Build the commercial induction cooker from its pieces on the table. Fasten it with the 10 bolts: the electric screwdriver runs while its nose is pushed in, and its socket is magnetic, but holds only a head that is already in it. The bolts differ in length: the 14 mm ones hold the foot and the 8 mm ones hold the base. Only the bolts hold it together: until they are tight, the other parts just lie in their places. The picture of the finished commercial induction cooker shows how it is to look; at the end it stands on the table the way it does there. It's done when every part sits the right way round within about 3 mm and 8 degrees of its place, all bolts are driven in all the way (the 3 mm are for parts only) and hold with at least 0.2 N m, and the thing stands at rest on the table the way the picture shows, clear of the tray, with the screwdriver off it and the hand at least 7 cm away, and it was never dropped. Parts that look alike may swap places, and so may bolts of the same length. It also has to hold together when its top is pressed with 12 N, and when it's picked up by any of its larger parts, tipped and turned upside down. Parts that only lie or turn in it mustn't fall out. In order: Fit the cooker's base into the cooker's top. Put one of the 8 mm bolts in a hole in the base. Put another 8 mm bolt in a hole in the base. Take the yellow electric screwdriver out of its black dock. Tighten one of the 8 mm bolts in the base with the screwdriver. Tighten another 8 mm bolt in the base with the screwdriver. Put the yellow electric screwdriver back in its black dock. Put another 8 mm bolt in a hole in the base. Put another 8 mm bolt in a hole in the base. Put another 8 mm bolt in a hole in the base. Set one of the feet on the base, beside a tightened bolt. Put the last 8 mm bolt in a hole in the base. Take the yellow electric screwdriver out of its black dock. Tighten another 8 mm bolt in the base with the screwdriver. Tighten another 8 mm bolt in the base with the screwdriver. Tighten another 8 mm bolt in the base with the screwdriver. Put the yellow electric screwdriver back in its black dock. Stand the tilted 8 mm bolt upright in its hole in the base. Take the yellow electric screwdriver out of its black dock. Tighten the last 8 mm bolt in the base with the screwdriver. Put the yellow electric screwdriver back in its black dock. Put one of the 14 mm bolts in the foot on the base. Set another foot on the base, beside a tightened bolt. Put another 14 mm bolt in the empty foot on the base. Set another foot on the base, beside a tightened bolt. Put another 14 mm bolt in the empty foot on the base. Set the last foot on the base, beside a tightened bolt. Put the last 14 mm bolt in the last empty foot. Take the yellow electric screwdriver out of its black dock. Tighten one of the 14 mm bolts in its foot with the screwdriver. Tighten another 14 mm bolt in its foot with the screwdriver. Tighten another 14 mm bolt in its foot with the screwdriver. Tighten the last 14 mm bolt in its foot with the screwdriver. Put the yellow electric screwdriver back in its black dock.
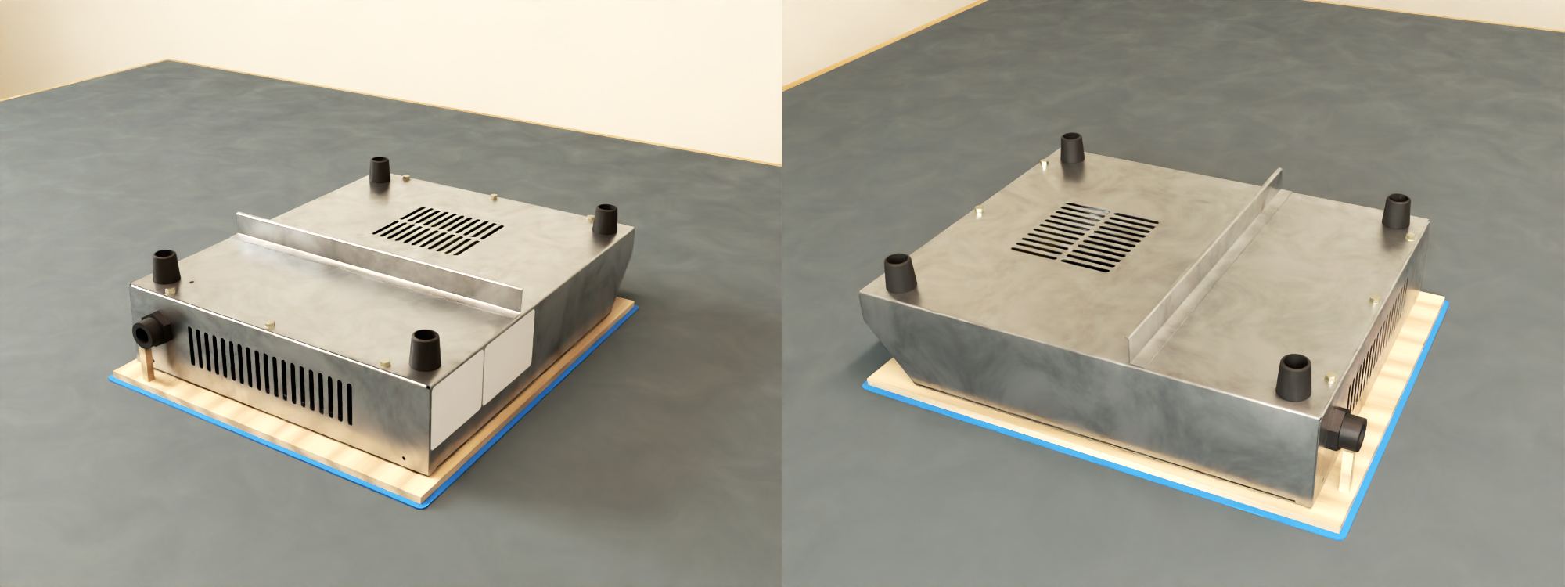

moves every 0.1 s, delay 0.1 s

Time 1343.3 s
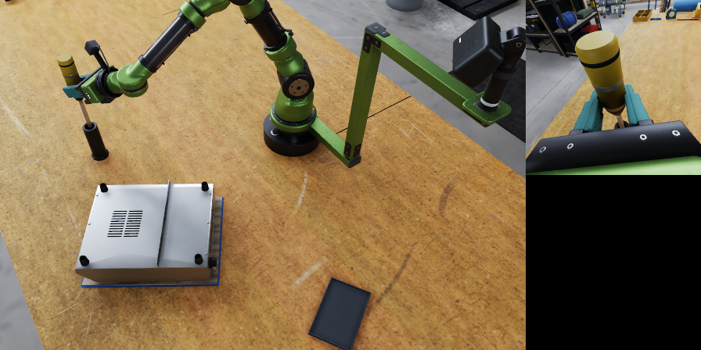C549 R383688488419540542545500589036e486624496

R500531500
R501531500
R501529500
R501526500
R500521500e487509500
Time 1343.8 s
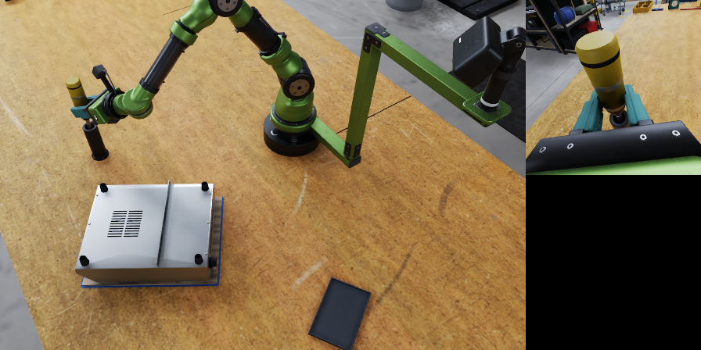C549 R383705488419541541545500589036e478630493

R500515500
R500510500
R500506500
R500504500
hold
